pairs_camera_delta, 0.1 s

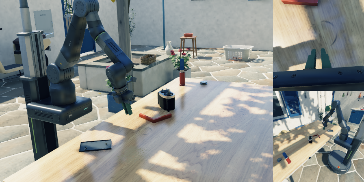R -40 106 1615, 27 86 43, 69 13 -71, 12. Base. Camera 1441, -5 -96 -29

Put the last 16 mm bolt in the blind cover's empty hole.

position x=-24 y=+22 z=-29 rotation rx=-7.6 ry=-14.3 rz=-5.0 | base forward=+0 left=+0 turn_left=+0.0
